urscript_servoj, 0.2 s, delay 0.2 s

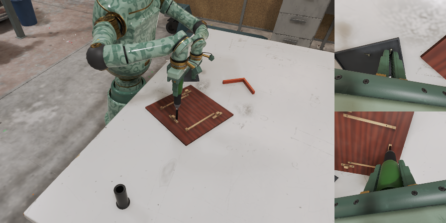R joints 116 62 -93 100 137 -119 79, 514 -352 194, -1 0 -100, -1 -100 0, 36. L joints 73 15 -74 101 107 -127 -55, 456 21 19, -1 0 -100, 2 -100 0, 7. Torso joints 216. Base. Camera 815 -1074 792, -32 66 -68, 90 44 0
servoj([2.0220, 1.0904, -1.6280, 1.7487, 2.3997, -2.0750, 1.3774]) # right
rq_move(171) # right
servoj([1.2784, 0.2647, -1.2907, 1.7586, 1.8745, -2.2106, -0.9633]) # left
rq_move(239) # left
set_torso([0.216])
set_base([0.000, 0.000, 0.0000])

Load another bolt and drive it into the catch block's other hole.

servoj([2.0145, 1.0922, -1.6272, 1.7527, 2.3904, -2.0662, 1.3749]) # right
rq_move(253) # right
servoj([1.2653, 0.2658, -1.2911, 1.7583, 1.8549, -2.2031, -0.9723]) # left
rq_move(235) # left
